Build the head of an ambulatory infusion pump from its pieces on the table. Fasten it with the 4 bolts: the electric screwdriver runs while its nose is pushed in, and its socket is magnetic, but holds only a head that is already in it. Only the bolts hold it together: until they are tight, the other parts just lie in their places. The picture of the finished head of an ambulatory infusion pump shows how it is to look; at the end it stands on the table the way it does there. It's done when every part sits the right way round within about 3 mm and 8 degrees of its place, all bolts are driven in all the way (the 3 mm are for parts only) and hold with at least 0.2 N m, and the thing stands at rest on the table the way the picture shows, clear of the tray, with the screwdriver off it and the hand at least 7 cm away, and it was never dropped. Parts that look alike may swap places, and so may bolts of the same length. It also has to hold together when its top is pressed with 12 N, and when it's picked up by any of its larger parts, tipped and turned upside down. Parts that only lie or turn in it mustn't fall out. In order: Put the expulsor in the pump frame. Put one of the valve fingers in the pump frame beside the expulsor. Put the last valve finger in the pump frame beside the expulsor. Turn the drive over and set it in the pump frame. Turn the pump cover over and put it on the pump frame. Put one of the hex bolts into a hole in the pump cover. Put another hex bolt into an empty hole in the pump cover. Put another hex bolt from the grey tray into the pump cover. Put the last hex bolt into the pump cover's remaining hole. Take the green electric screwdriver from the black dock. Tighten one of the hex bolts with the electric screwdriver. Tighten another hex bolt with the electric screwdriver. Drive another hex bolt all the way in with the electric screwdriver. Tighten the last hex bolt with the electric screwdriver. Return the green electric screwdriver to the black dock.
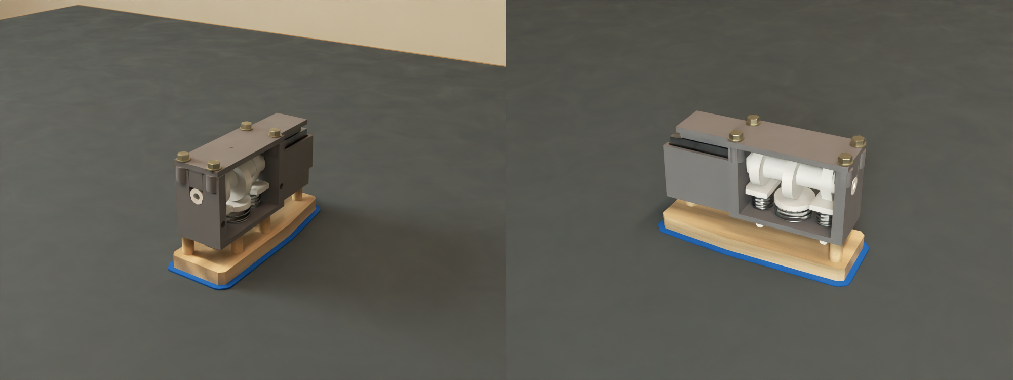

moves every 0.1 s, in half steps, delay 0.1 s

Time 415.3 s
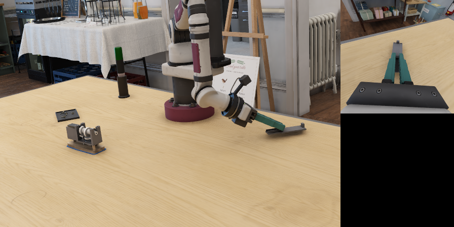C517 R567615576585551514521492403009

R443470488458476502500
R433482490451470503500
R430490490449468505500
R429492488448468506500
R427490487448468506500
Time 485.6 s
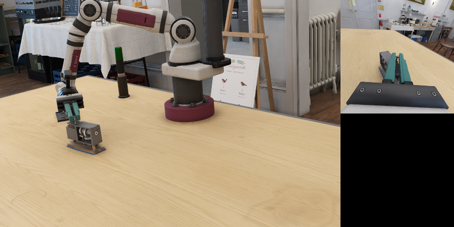C517 R421600582528513405404498471008

hold
hold
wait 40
R501500501
hold
hold
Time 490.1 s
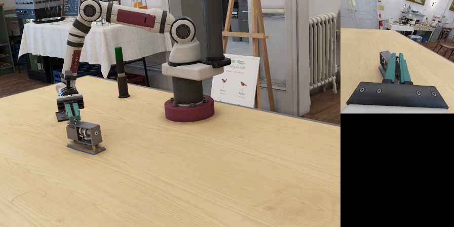C517 R421600582528512405404497471008

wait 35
R500504500
R500506500
R500506500
hold
hold
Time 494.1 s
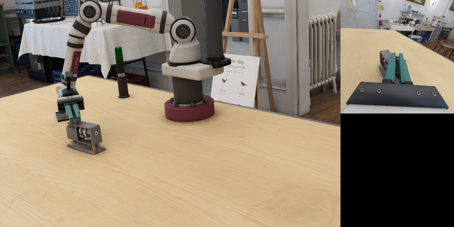C517 R421601582528512405404497471008

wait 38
R499504501
hold
R500502500
R500500500500500500514
R500500500500500500507
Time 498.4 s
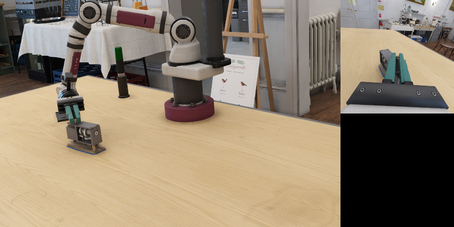C517 R421602582529512405404497471012

hold
hold
hold
hold
hold
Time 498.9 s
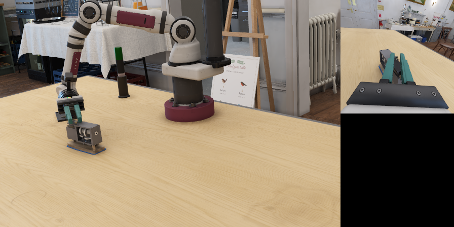C517 R421602582528512405404497471015

hold
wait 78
R499496501
R497482506
R495472520504498504500
R489478547515492516500
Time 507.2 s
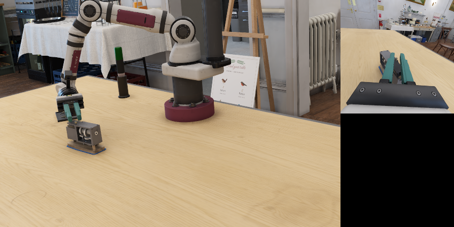C517 R420598585529516406405495470015

R484494573525486526500
R481514588534482531500
R475526597538480535500
R475530603542480537500
R474530604544478535500
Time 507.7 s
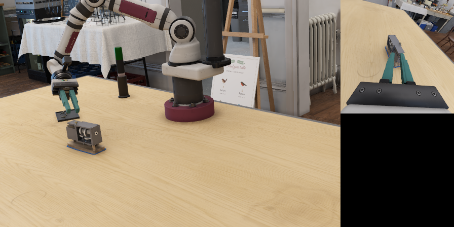C517 R415602607533549419414481454015

R468526602544476535500
R463524599544476535500
R461526600545474534500
R464528600546474532500
R464530600545472531500
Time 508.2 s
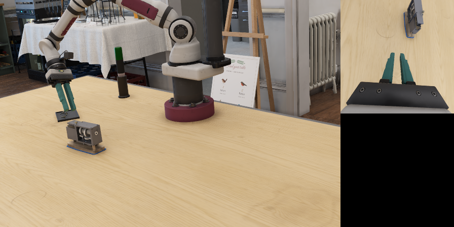C517 R405608633526583451433479429015

R463526599544470530500
R461522598543468527500
R461518592542470525500
R463524583536472520500
R470530565529478516500
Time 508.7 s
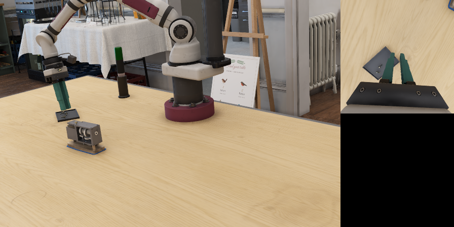C517 R395614658513598488458494409015

R483534536519488509500
R493532510
R497520500
hold
hold
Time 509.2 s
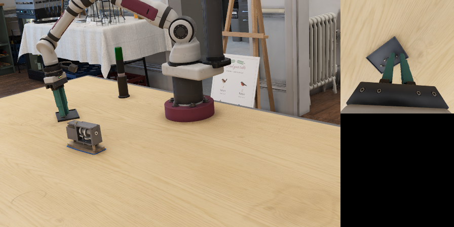C517 R392620662509599496463500407015

hold
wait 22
R500506500
R499512501499502499500
R500514503
R501510501
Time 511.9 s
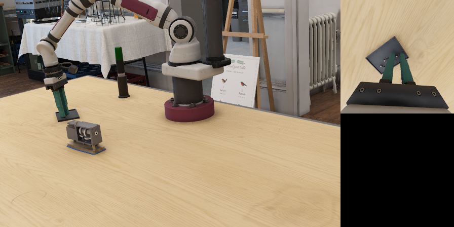C517 R392621662510599496462500407015

hold
hold
R500500500500502500485
hold
hold
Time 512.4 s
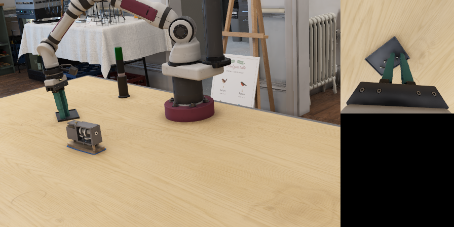C517 R392622662510599496462500408009

hold
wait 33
R501488499
R503470497497500500500
R513460477493502496500
R529462445485508489500
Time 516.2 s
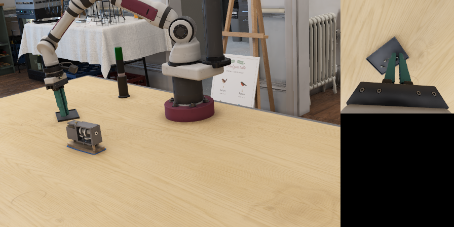C517 R393618662509599494461498408008

R544468421478512482500
R553474410472516480500
R555474406468518479500
R552470403467518477500
R550466402465518476500
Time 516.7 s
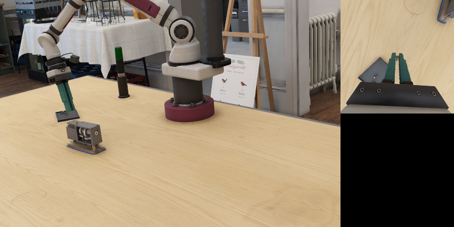C517 R405610640522593472449487415008

R549464403465520476500
R546464401464522472500
R542466399462522470500
R542470397461520469500
R543474398459522468500
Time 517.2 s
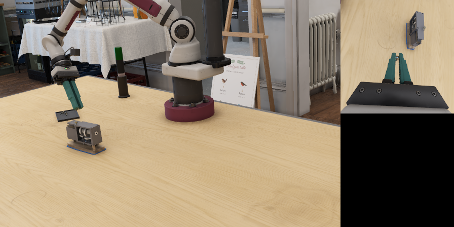C517 R418602615534574442430478432008

R542474399461522466500
R539474400460522463500
R537472398460520460500
R533472397462520459500
R526480401466520460500
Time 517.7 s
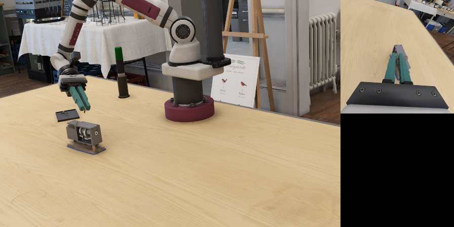C517 R429595588540537416413486453008

R522494411469520463500
R515514437476516473500
R507530469488510486500
R503532491
R501524499
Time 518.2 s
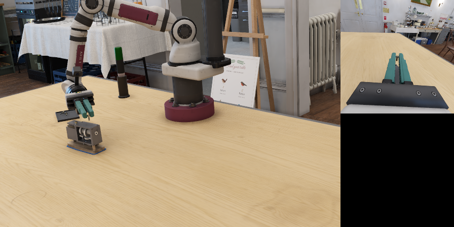C517 R434597571534511407406499466008

R499514499
hold
R500502500
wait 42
R500502500501500499500
R501506499504500498500
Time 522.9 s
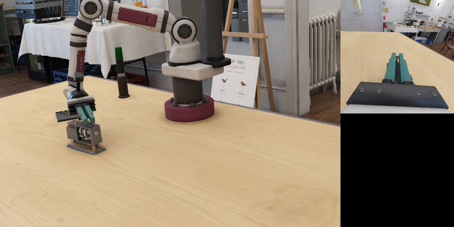C517 R434600571534511407406500466008

R501506499504500498500
hold
R500500500501500499500
hold
hold
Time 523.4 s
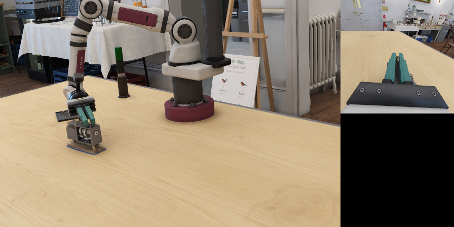C517 R434601571534513407406502466008

hold
hold
hold
hold
hold
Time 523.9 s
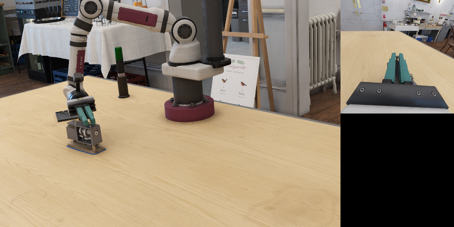C517 R434601571534513407406502466008

hold
hold
hold
hold
hold
hold
hold
hold
hold
hold
hold
hold
hold
hold
hold
hold
hold
hold
hold
hold
hold
hold
hold
hold
hold
hold
hold
hold
hold
hold
hold
R500498503499502501500
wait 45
R501500499
hold
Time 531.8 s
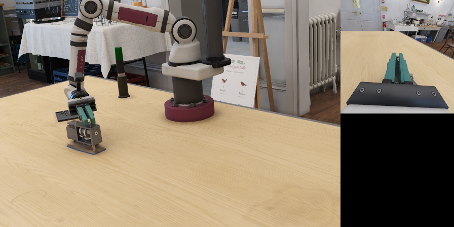C517 R434600571533513406406501467008

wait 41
R500502500
R500504500
hold
hold
hold
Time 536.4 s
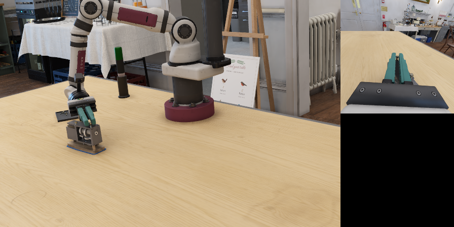C517 R434601571533513406406501467008

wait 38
R501502499
hold
hold
hold
hold
hold
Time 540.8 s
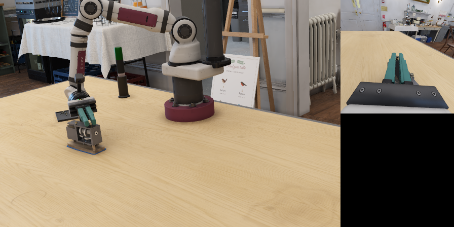C517 R435601571533513406406501467008

hold
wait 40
R500502500
R499504501
R500504503
R499504501
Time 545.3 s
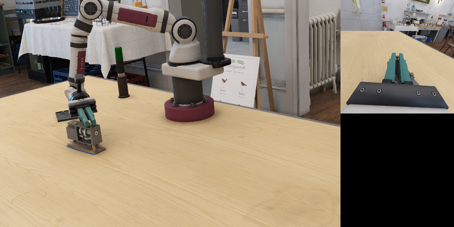C517 R434602571533512406406501467008

R499506501
hold
R500500500500500500515
R500500500500500500507
hold
